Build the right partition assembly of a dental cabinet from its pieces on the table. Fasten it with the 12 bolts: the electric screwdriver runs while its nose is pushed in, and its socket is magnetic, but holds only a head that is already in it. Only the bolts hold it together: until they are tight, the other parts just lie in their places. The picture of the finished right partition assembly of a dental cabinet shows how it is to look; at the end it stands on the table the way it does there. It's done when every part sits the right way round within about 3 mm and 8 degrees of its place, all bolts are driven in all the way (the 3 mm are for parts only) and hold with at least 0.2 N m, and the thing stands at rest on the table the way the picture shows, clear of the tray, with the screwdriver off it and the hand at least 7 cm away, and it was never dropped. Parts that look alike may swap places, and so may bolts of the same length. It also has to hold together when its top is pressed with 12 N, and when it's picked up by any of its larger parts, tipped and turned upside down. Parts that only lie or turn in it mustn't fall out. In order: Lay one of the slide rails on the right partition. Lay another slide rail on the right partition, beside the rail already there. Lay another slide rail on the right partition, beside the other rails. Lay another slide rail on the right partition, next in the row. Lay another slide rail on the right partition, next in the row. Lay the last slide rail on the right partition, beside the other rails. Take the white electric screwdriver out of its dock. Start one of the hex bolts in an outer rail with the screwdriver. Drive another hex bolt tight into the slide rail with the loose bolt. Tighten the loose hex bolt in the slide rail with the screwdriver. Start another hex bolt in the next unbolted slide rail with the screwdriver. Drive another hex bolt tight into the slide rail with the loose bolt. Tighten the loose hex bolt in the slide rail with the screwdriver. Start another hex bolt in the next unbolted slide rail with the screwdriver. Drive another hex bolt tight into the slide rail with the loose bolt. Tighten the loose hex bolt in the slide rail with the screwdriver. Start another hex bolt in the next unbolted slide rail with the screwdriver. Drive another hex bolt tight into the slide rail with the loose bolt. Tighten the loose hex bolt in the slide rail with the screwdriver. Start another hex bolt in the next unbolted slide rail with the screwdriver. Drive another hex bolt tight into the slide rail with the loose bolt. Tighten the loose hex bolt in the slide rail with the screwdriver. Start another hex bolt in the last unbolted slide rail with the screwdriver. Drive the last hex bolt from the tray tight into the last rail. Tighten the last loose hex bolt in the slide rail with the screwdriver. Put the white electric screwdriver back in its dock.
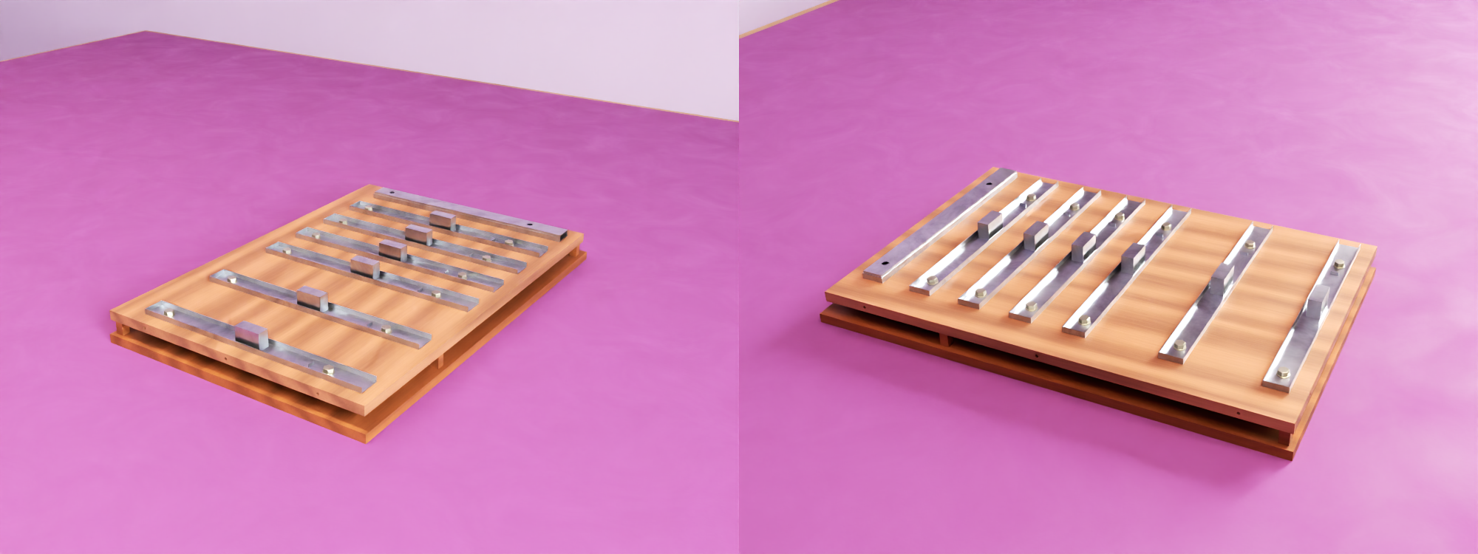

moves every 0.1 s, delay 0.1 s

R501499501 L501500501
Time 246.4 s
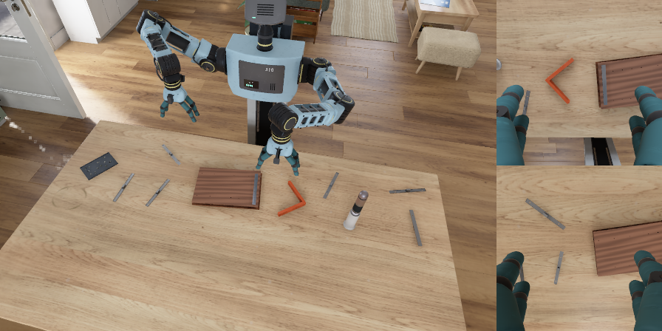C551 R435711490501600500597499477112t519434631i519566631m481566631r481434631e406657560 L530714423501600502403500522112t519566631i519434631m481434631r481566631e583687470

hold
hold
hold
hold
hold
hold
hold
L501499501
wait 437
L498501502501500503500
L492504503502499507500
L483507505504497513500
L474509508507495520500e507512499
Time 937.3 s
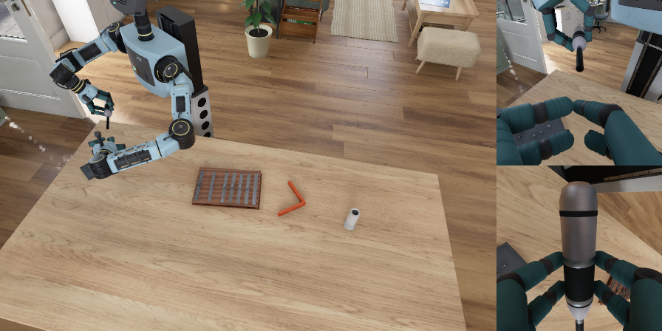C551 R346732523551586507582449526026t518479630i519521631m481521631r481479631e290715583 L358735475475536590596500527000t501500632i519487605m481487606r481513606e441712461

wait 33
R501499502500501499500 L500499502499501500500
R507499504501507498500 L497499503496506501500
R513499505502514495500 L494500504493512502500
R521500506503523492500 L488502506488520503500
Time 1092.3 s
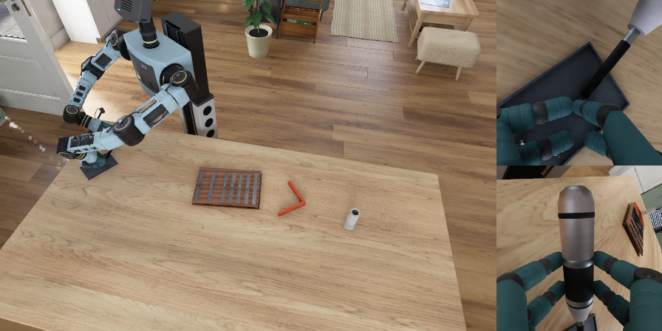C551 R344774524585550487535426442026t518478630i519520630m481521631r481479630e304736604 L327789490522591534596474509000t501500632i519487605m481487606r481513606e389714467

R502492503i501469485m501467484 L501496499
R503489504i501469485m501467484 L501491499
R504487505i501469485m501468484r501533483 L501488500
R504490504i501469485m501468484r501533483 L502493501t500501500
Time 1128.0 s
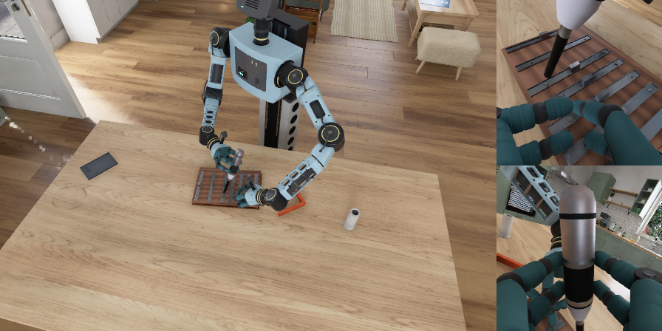C551 R488747452556496417423459451026t518479630i519521631m481521631r481479631e458755574 L492779440439559553566500575000t501499632i519487605m481487606r481513606e579710455

Rm501467483r501532484
Rm501467483r501532484
Rm501467483r501532484
Rm501467483r501532484
Ri501467482m501467483r501532484
Ri501467482m501467483r501532484
Rm501467483r501532484
Ri501468483m501467483r501532484
Ri501468483m501467483r501532484
Ri501468483m501467483r501532484
Ri501468483m501467483r501532484
Ri501468483m501467483r501532484
Ri501468483m501467483r501532484
Ri501468483m501467483r501532484
Ri501468483m501467483r501532484
Ri501468483m501467483r501532484
Ri501468483m501467483r501532484
Ri501468483m501467483r501532484
Ri501468483m501467483r501532484
Ri501468483m501467483r501532484
Ri501468483m501467483r501532484
Ri501468483m501467483r501532484
Ri501468483m501467483r501532484
Ri501468483m501467483r501532484
Ri501468483m501467483r501532484
R499495502i501468483m501467483r501532484 L500495502
R499492502501500499500i501468483m501467483r501532484 L500491502
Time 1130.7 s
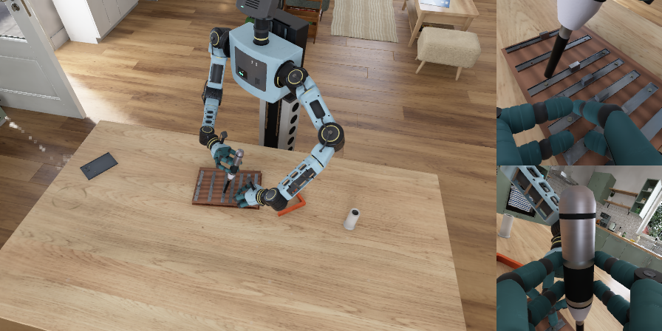C551 R488747452556496417423459451026t518478630i519520630m481521631r481479631e458755574 L492779440439559553566500575000t501499632i519487605m481487606r481513606e579710455

R496489506503500496500i501468483m501468483r501532484 L500488506499499500500
R494488511505500493500i501468483m501467483r501532484 L500488511500496500500
R491488518507500491500i501468483m501468483r501532484 L501490524500493500500
R489489524508500489500t500521492i501468483m501468484r501532484 L502491537500490500500
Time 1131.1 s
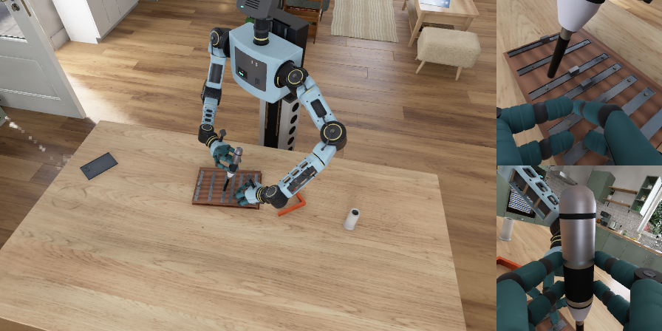C551 R486745453555496417422463450026t518478630i519520630m481521631r481479631e456755575 L492776441439559552565500576000t501499632i519487605m481487606r481513606e581709456

R488489530509500488500i501468483m501468484r501532484 L503493551500488500500
R488490534509500487500i501468483m501468484r501532484e483503528 L503494559500487500500
R487491534510500487500i501468483m501468484r501532484 L504495563500486500500
R487493533510500487500i501468483m501468484r501532484 L503495563500486500500
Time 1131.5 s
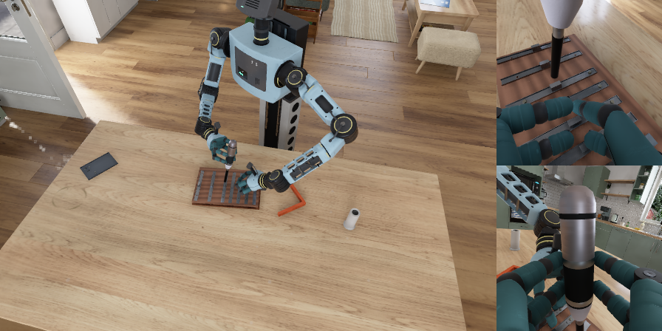C551 R482742462555498416418479447026t518478630i519520630m481521631r481479631e451757583 L493774455433560543554500584000t501499632i519487605m481487606r481513606e591703460

R487495526509500488500i501468483m501468484r501532484 L503496555501486500500
R489496518507500489500i501468483m501468484r501532484 L503497545501488501500
R493498510505499493500i501468483m501468484r501532484 L502497529501491501500
Ri501468483m501468484r501532484
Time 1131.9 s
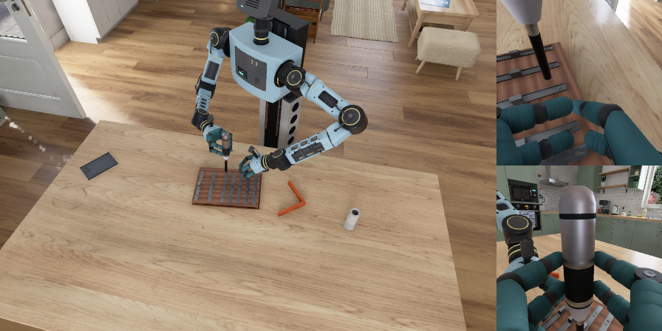C551 R478740471554500416416496446026t518478630i519520630m481521631r481479631e447757592 L494773473427560532540500591000t501499632i519487605m481487606r481513606e598697465

Ri501468483m501468484r501532484 L500499506
Ri501468483m501468484r501532484
Ri501468483m501468484r501532484
Ri501468483m501468484r501532484 L500499502
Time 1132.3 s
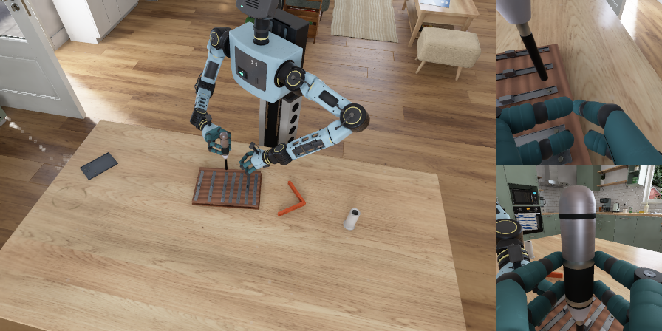C551 R477740471555500416416500445026t518478630i519520630m481521631r481479631e446757592 L494773476425559529536500593000t501499632i519487605m481487606r481513606e599696465

Ri501468483m501468484r501532484
Ri501468483m501468484r501532484
Ri501468483m501468484r501532484
Ri501468483m501468484r501532484
Ri501468483m501468484r501532484
Ri501468483m501468484r501532484
Ri501468483m501468484r501532484
Ri501468483m501468484r501532484
Ri501468483m501468484r501532484
Ri501468483m501468484r501532484
Ri501468483m501468484r501532484
Ri501468483m501468484r501532484
Ri501468483m501468484r501532484
Ri501468483m501468484r501532484
Ri501468483m501468484r501532484
Ri501468483m501468484r501532484
Ri501468483m501468484r501532484
Ri501468483m501468484r501532484
Ri501468483m501468484r501532484
Ri501468483m501468484r501532484
Ri501468483m501468484r501532484
Ri501468484m501468484r501532485
Ri501468484m501468484r501532485
Ri501468483m501468484r501532484
Ri501468483m501468484r501532484
Ri501468483m501468484r501532484
Ri501468484m501468484r501532485
Ri501468484m501468484r501532485
Ri501468483m501468484r501532484
Ri501468483m501468484r501532484
Ri501468483m501468484r501532484
Ri501468484m501468484r501532485
Ri501468484m501468484r501532485
Ri501468483m501468484r501532484
Ri501468483m501468484r501532484
Ri501468483m501468484r501532484
Ri501468484m501468484r501532485
Ri501468484m501468484r501532485
Ri501468484m501468484r501532485
Ri501468483m501468484r501532484
Ri501468483m501468484r501532484
Ri501468484m501468484r501532485
Ri501468484m501468484r501532485
Ri501468484m501468484r501532485
Ri501468483m501468484r501532484
Ri501468483m501468484r501532484
Ri501468484m501468484r501532485
Ri501468484m501468484r501532485
Ri501468484m501468484r501532485
Ri501468484m501468484r501532485
Ri501468483m501468484r501532484
R500503501i501468483m501468484r501532484
R499511501i501468484m501468484r501532485
R499516501i501468484m501468484r501532485
R500516501i501468484m501468484r501532485
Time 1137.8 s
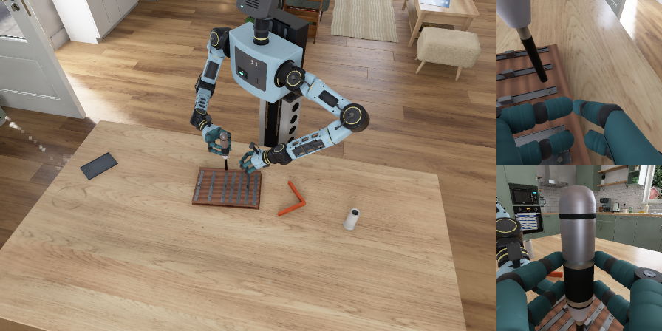C551 R477741471555500416416500445026t518478630i519520631m481521631r481479631e447757592 L494773476425559529536500593000t501499632i519487605m481487606r481513606e599696465

R501512501i501468483m501468484r501532484
R500508501i501468483m501468484r501532484
R500505502i501468483m501468484r501532484
R499503502i501468483m501468484r501532484
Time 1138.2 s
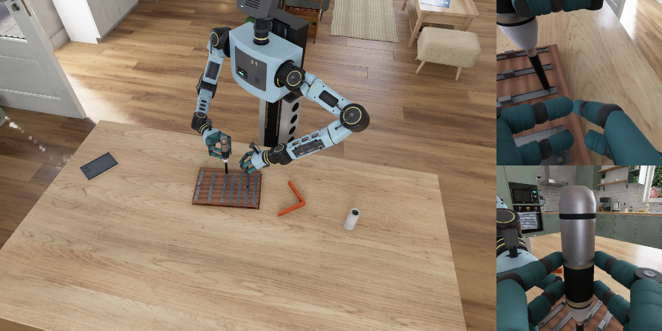C551 R477746471555500416416500445026t518478630i519520630m481521631r481479631e449758593 L494773476425559529536500593000t501499632i519487605m481487606r481513606e599696465

R500502501i501468483m501468484r501532484
R500502501i501468483m501468484r501532484
Ri501468483m501468484r501532484
R500501502i501468483m501468484r501532484
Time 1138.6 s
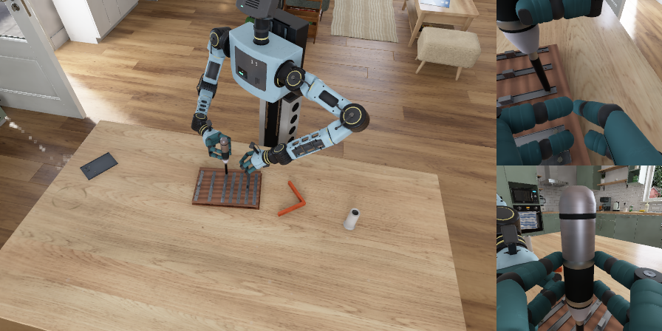C551 R477748471555500416416500445026t518478630i519520630m481521631r481479631e449758593 L494773476425559529536500593000t501499632i519487605m481487606r481513606e599696465

Ri501468483m501468484r501532484
Ri501468483m501468484r501532484
Ri501468483m501468484r501532484
Ri501468483m501468484r501532484
Ri501468483m501468484r501532484
Ri501468483m501468484r501532484
Ri501468483m501468484r501532484
Ri501468483m501468484r501532484
Ri501468483m501468484r501532484
Ri501468483m501468484r501532484
R500500501i501468483m501468484r501532484
R500502501i501468483m501468484r501532484
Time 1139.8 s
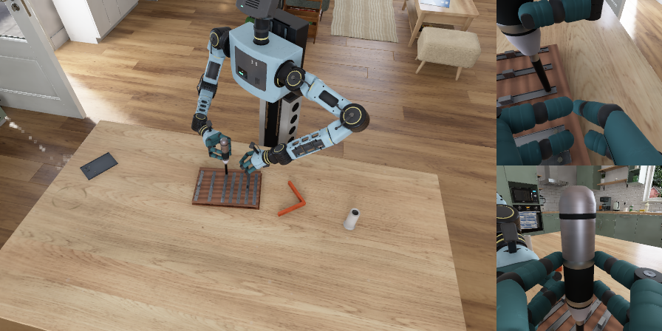C551 R477748471555500416416500445026t518478630i519520630m481521631r481479631e450758593 L494773476425559529536500593000t501499632i519487605m481487606r481513606e599696465

R500503501i501468483m501468484r501532484
Ri501468483m501468484r501532484
R500502502i501468483m501468484r501532484
Ri501468483m501468484r501532484
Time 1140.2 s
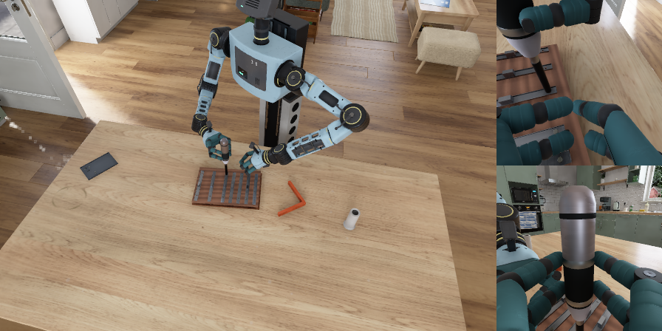C551 R477749471555500416416500445026t518478630i519520630m481521631r481479631e450758593 L494773476425559529536500593000t501499632i519487605m481487606r481513606e599696465

R500503501i501468483m501468484r501532484
R500503501i501468483m501468484r501532484
Ri501468483m501468484r501532484
R500503501i501468483m501468484r501532484
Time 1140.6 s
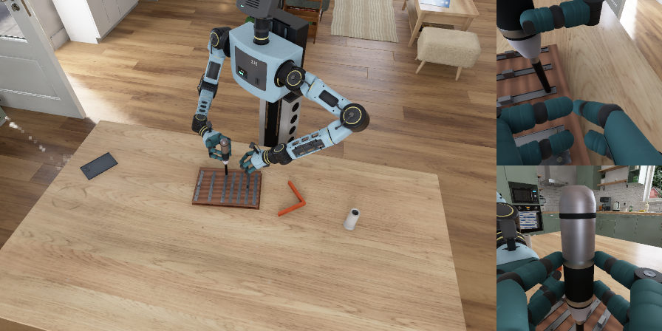C551 R477749471555500416416500445026t519478630i519520630m481521631r481479631e450759593 L494773476425559529536500593000t501499632i519487605m481487606r481513606e599696465

Ri501468483m501468484r501532484
R500502501i501468483m501468484r501532484
Ri501468483m501468484r501532484
R500503501i501468483m501468484r501532484
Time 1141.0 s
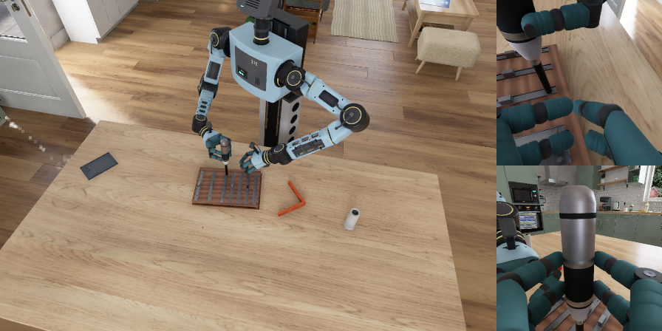C551 R477750471555500416416500445026t519478630i519520631m481521631r481479631e450759593 L494773476425559529536500593000t501499632i519487605m481487606r481513606e599696465

Ri501468483m501468484r501532484
Ri501468483m501468484r501532484
Ri501468483m501468484r501532484
R500503501i501468483m501468484r501532484
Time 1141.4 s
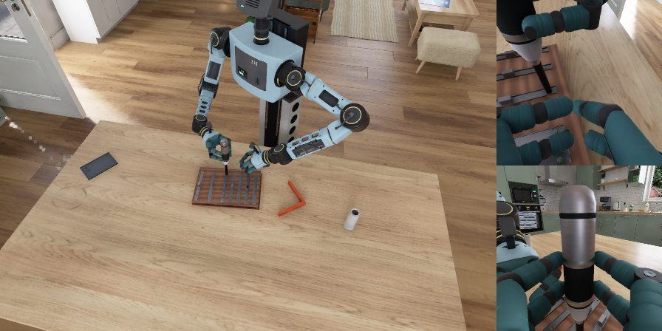C551 R477750471555500416416500445026t519478630i519520631m481521631r481479631e451759593 L494773476425559529536500593000t501499632i519487605m481487606r481513606e599696465

Ri501468483m501468484r501532484
Ri501468483m501468484r501532484
Ri501468483m501468484r501532484
Ri501468483m501468484r501532484
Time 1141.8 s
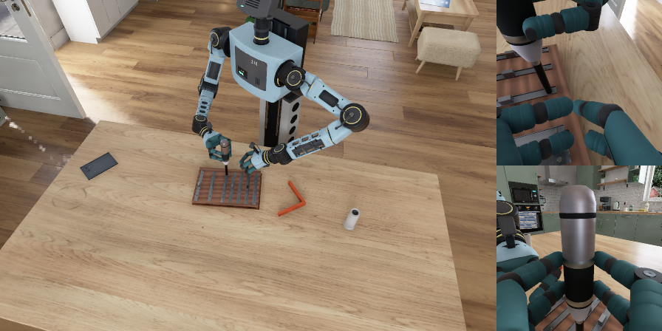C551 R477750471555500416416500445026t519478630i519520631m481521631r481479631e451759593 L494773476425559529536500593000t501499632i519487605m481487606r481513606e599696465

R500503502t500521491i501468483m501468484r501532484
Ri501468483m501468484r501532484
Ri501468483m501468484r501532484
R500502501i501468483m501468484r501532484
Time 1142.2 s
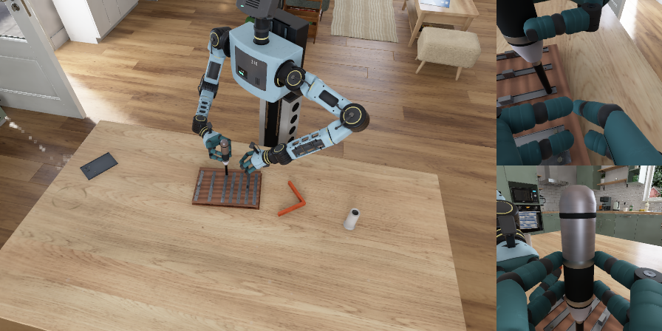C551 R477751471555500416416500445026t519479630i519520631m481521631r481479631e451759593 L494773476425559529536500593000t501499632i519487605m481487606r481513606e599696465

Ri501468483m501468484r501532484
R500502501i501468483m501468484r501532484
R500503501i501468483m501468484r501532484
Ri501468483m501468484r501532484
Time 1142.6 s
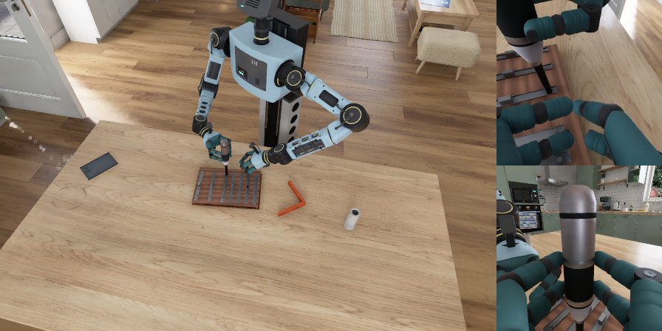C551 R477751471555500416416500445026t519479630i519520631m481521631r481479631e451759593 L494773476425559529536500593000t501499632i519487605m481487606r481513606e599696465

Ri501468483m501468484r501532484
Ri501468483m501468484r501532484
Ri501468483m501468484r501532484
Ri501468483m501468484r501532484
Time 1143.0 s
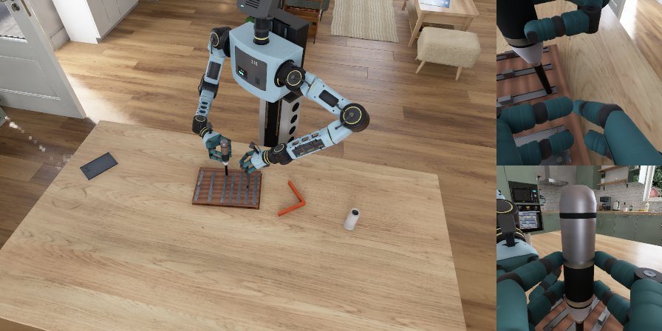C551 R477751471555500416416500445026t519479630i519520631m481521631r481479631e451759593 L494773476425559529536500593000t501499632i519487605m481487606r481513606e599696465

Rt499520493i501467483m501467484r501531486
R500502501500501500500t499518493i501466482m501465482r501530486
Ri501465482m501466482r501530486
Rt500520492i501466482m501466483r501531485
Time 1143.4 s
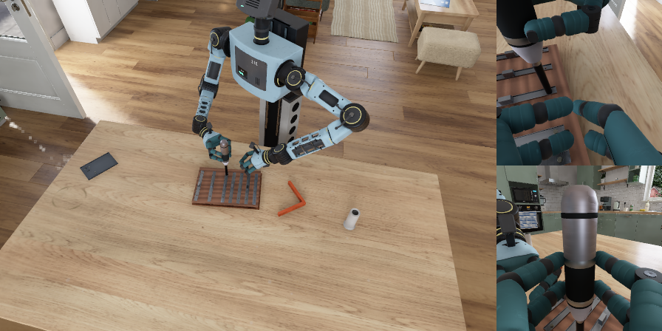C551 R477751471555500416416500445026t518479630i519521631m481521631r481479630e451759593 L494773476425559529536500593000t501499632i519487605m481487606r481513606e599696465

Ri501467482m501467483r501531485
Ri501467482m501467483r501531485
Ri501467482m501467483r501531485e522506498
Ri501467482m501467483r501531485
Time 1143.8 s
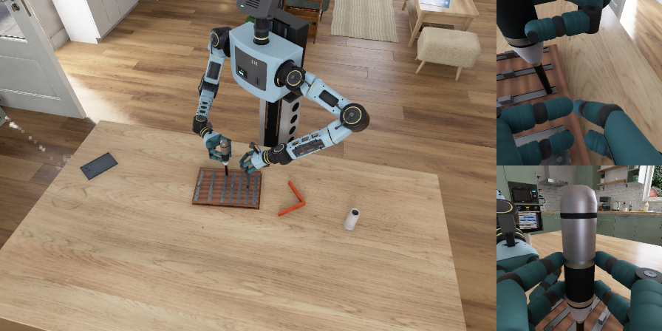C551 R477751471555500416416500445026t518479630i519521631m481521631r481479630e451759593 L494773476425559529536500593000t501499632i519487605m481487606r481513606e599696465

Ri501467482m501467483r501531485
Ri501467483m501467483r501531485
R500501501i501467482m501467483r501531485
R499499501i501467483m501467483r501531486
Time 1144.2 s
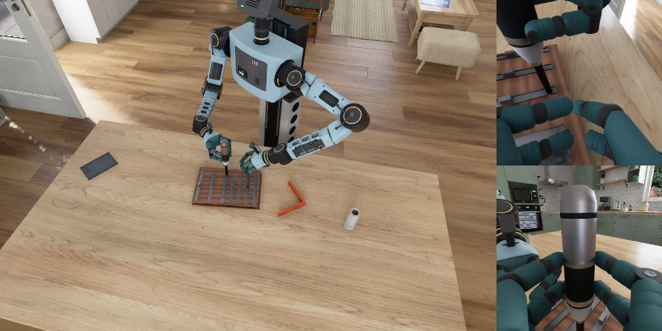C551 R477751471555500416416500445026t518479630i519521631m481521631r481479630e456760593 L494773476425559529536500593000t501499632i519487605m481487606r481513606e599696465

R496497500501500497500i501467483m501467483r501531486
R492497498502500493500i501467483m501467483r501531486
R487499496504500489500i501467483m501467483r501531485
R483501495504500486500i501467483m501467483r501531485
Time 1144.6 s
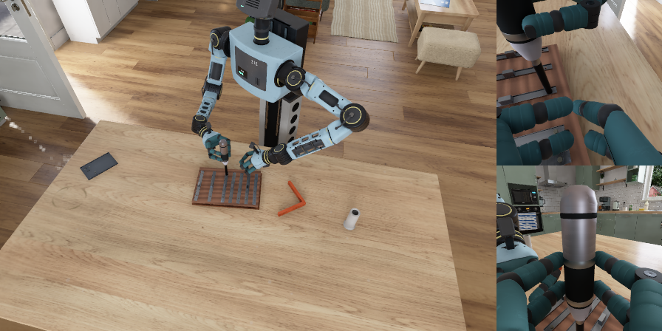C551 R476750471555499416416503445026t518479630i519521631m481521631r481479630e456760592 L494773476425559529536500593000t501499632i519487605m481487606r481513606e599696465

R480503495505500484500i501467483m501467483r501531485
R480503494505500484500t500520493i501467483m501467483r501531485
R480504494506501483500i501467483m501467483r501531485
R480506494506501484500i501467483m501467483r501531485
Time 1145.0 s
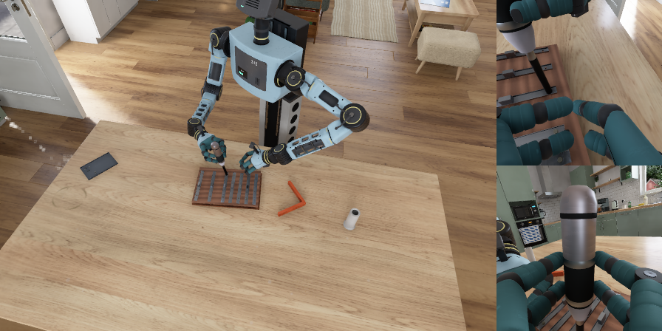C551 R469751469554495416419520446026t518479630i519521631m481521631r481479630e456760589 L494773476425559529536500593000t501499632i519487605m481487606r481513606e599696465

R482505495505501485500t500520492i501467483m501467483r501531485
R485504496504500487500i501467483m501467483r501532485
R489498497i501467483m501467483r501532485
R492492499501500496500i501467483m501467483r501532485
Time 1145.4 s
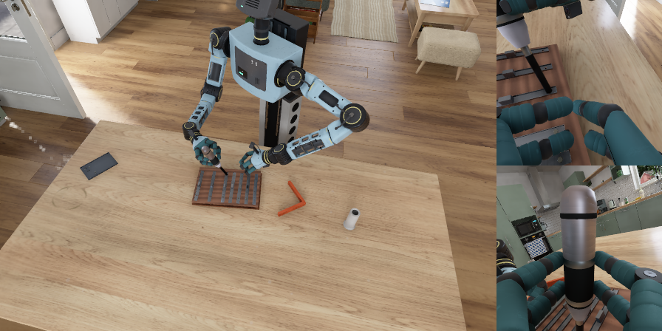C551 R463753467553490416424538448026t518479630i519521631m481521631r481479631e456759586 L494773476425559529536500593000t501499632i519487605m481487606r481513606e599696465

R494485500i501467483m501467483r501531485
R495482500i501467483m501467483r501531485
R496485500i501467483m501467483r501532485
R498490501i501467483m501467483r501532485
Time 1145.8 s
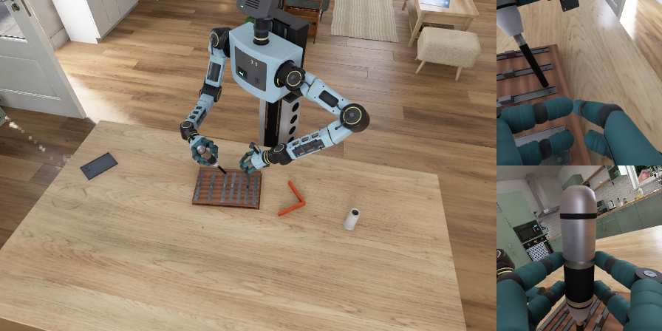C551 R461750466552489415425541448026t518479630i519521631m481521631r481479631e454758586 L494773476425559529536500593000t501499632i519487605m481487606r481513606e599696465

Ri501467483m501467483r501531485
Ri501467483m501467483r501531485
Ri501467483m501467483r501531485
Ri501467483m501467483r501532485
Ri501467483m501467483r501532485
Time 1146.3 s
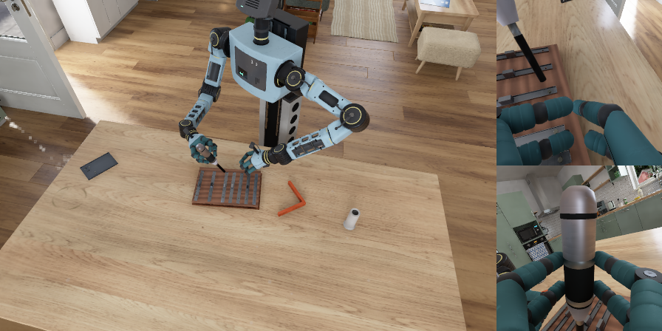C551 R460748466552489415425541448026t518479630i519521631m481521631r481479631e453758586 L494773476425559529536500593000t501499632i519487605m481487606r481513606e599696465

Ri501467483m501467483r501531485
Ri501467483m501467483r501531485
Ri501467483m501467483r501531485
Ri501467483m501467483r501531485
Ri501467483m501467483r501531485
Ri501467483m501467483r501531485
Ri501467483m501467483r501531485
Ri501467483m501467483r501531485
Ri501467483m501467483r501531485
Ri501467483m501467483r501531485
Ri501467483m501467483r501531485
Ri501467483m501467483r501531485
Ri501467483m501467483r501531485
Ri501467483m501467483r501531485
Ri501467483m501467483r501531485
Ri501467483m501467483r501531485
Ri501467483m501467483r501531485
Ri501467483m501467483r501531485
Ri501467483m501467483r501531485
Ri501467483m501467483r501531485
Ri501467483m501467483r501531485
Ri501467483m501467483r501531485
Ri501467483m501467483r501531485
Ri501467483m501467483r501531485
Ri501467483m501467483r501531485
Ri501467483m501467483r501531485
Ri501467483m501467483r501531485
Ri501467483m501467483r501531485
Ri501467483m501467483r501531485
Ri501467483m501467483r501531485
Ri501467483m501467483r501531485
Ri501467483m501467483r501531485
Ri501467483m501467483r501531486
Ri501467483m501467483r501531486
Ri501467483m501467483r501531486
Ri501467483m501467483r501532485
Ri501467483m501467483r501532485
Ri501467483m501467483r501532485
Ri501467483m501467483r501531485
Ri501467483m501467483r501531485
Ri501467483m501467483r501532485
Ri501467483m501467483r501532485
Ri501467483m501467483r501532485
Ri501467483m501467483r501531485
Ri501467483m501467483r501531485
Ri501467483m501467483r501532485
Ri501467483m501467483r501532485
Ri501467483m501467483r501532485
Ri501467483m501467483r501531485
Ri501467483m501467483r501531485
Ri501467483m501467483r501531485
Ri501467483m501467483r501532486
Ri501467483m501467483r501532486
Ri501467483m501467483r501532485
Ri501467483m501467483r501532485
Ri501467483m501467483r501532485
Ri501467483m501467483r501532485
Ri501467483m501467483r501532485
Ri501467483m501467483r501532485
Ri501467483m501467483r501532485
Ri501467483m501467483r501532485
Ri501467483m501467483r501532485
Ri501467483m501467483r501532485
Ri501467483m501467483r501532485
Ri501467483m501467483r501532485
Ri501467483m501467483r501532485
Ri501467483m501467483r501532485
Rt500520493i501467483m501467483r501532485
Ri501467483m501467483r501532485
Ri501467483m501467483r501532485
Ri501467483m501467483r501532485
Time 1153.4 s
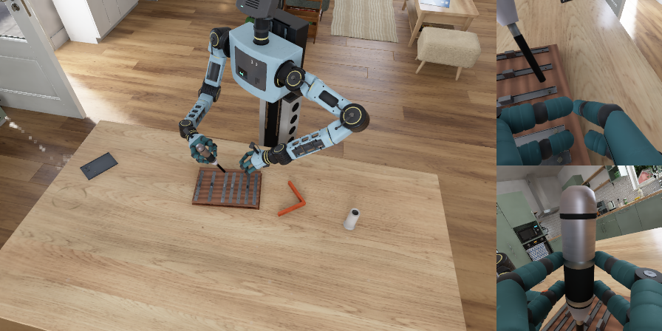C551 R460748466552489415425541448026t518479630i519521630m481521631r481479631e454758586 L494773476425559529536500593000t501499632i519487605m481487606r481513606e599696465

Ri501467483m501467483r501532485
Ri501467483m501467483r501532485
Ri501467483m501467483r501532485
Ri501467483m501467483r501532485
R502495504499500501500i501467483m501467482r501532484 L500496501
R504492508499499502500i501467483m501467482r501532484 L500491501
R510488517497498506500i501467483m501467482r501532484 L498489500498504498500
R517486527494496511500i501467483m501467483r501532484 L496489498496509497500
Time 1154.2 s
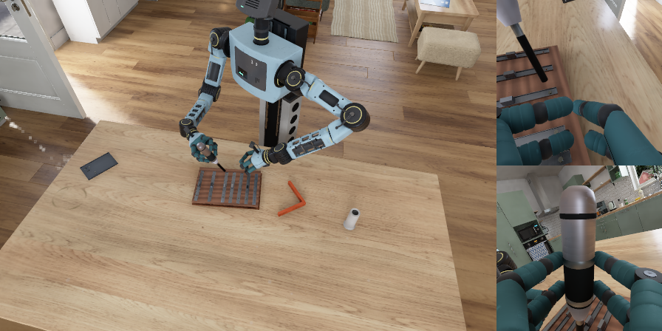C551 R461746467553490416424540448026t518479630i519521630m481521631r481479631e453758586 L494771476425559529537500593000t501499632i519487605m481487606r481513606e600696466

R524485536491493517500i501468483m501467483r501532484 L491492493493516494500
R529484541489491521500t500520492i501468483m501467483r501532484 L486495488490523491500
R533485542487489525500i501468483m501467483r501532484 L481497482487528488500
R536487541486488528500i501468483m501467483r501532484 L476498478485531487500
